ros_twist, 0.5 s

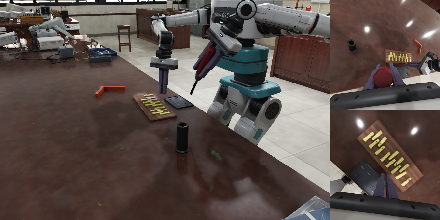R 458 -48 58, 8 6 -99, 60 -80 0, 8. L 450 257 238, 36 -41 -84, 7 -88 47, 33. Base. Camera 973 1037 489, -40 -82 -40, -90 44 0

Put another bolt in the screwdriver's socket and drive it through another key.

right_twist: {linear: {x: -0.024, y: 0.033, z: -0.005}, angular: {x: -0.03, y: 0.06, z: -1.18}}
right_gripper: {position: 0.009}
left_twist: {linear: {x: -0.004, y: 0.010, z: 0.003}, angular: {x: -0.02, y: 0.00, z: 0.00}}
left_gripper: {position: 0.000}
cmd_vel: {linear: {x: 0.000, y: 0.000}, angular: {z: 0.000}}
